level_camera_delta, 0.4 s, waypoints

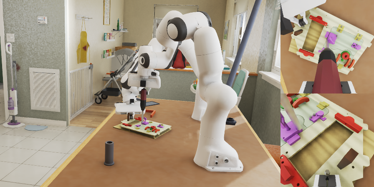R -37 552 1760, 15 61 -77, -98 0 -19, 2. L 37 360 1671, 0 100 2, 99 1 -16, 34. Camera 590, 1 22 98, 100 -4 0

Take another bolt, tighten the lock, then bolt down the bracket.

R500505500500500500498 L500494501500500500466
